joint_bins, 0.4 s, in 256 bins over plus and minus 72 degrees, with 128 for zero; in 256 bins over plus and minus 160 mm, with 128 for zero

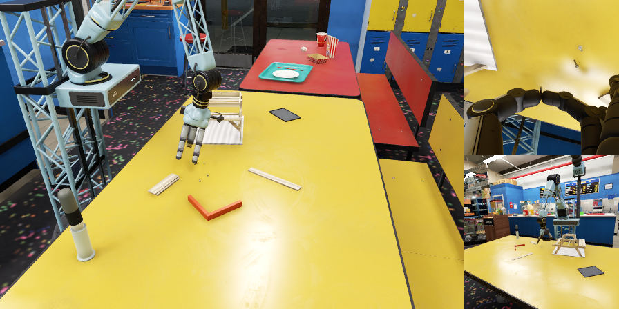R joints 2 38 -13 126 12 36 57, 475 -94 69, -31 6 -95, 14 -98 -11, 0, tips 0 -13 158, 30 113 166, 0 9 160, -30 112 167. Torso joints 510. Base. Camera 826 -1326 729, -12 86 -49, 99 14 -1

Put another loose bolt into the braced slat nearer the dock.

138 133 131 116 146 165 141 0 128 128 128 128 126 130 128 128 128 128 128 128 128 128 128 128
